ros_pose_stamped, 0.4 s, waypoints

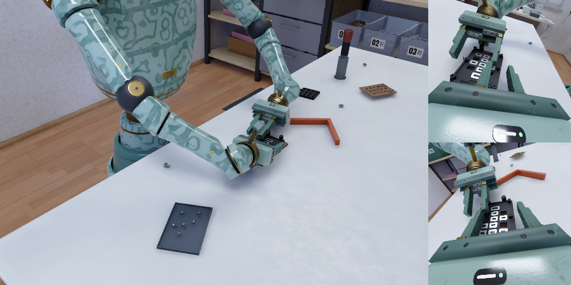R 488 65 796, -13 96 -26, 99 14 0, 72. L 429 85 795, 13 -96 -27, -99 -13 -1, 32. Base. Camera 1016 -773 1446, -55 62 -55, 75 66 0
right_pose: {position: {x: 0.4875, y: 0.0649, z: 0.7965}, orientation: {x: -0.522, y: -0.597, z: -0.399, w: 0.459}}
right_gripper: {position: 0.0719}
left_pose: {position: {x: 0.4292, y: 0.0853, z: 0.7952}, orientation: {x: 0.596, y: -0.527, z: 0.457, w: 0.398}}
left_gripper: {position: 0.0320}
base: {forward: 0.0000, left: 0.0000, turn_left: 0.000}

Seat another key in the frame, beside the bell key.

right_pose: {position: {x: 0.4878, y: 0.0612, z: 0.7995}, orientation: {x: -0.523, y: -0.598, z: -0.400, w: 0.458}}
left_pose: {position: {x: 0.4292, y: 0.0893, z: 0.8011}, orientation: {x: 0.595, y: -0.527, z: 0.458, w: 0.399}}
base: {forward: 0.0000, left: 0.0002, turn_left: 0.000}
